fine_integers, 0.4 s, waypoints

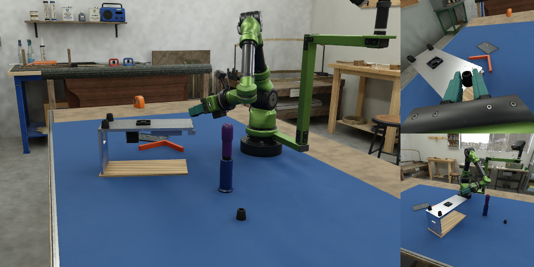R 322 86 207, 44 -81 -39, -89 -46 -4, 24. Camera 768 1223 473, -36 -89 -27, -93 38 1
32191,8606,20728,19004,-11958,12933,2394

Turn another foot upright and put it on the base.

33865,3276,20087,17588,-10129,14449,1507
